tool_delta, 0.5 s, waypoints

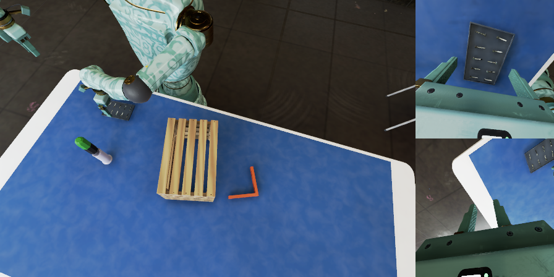R -718 623 663, 0 100 0, 84 0 -55, 35. L -455 854 552, 0 100 0, 21 0 98, 109. Base. Camera 910, 2 92 40, 100 -2 0

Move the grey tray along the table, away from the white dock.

R500500500500500500500 L497502543500500500500 B500500500
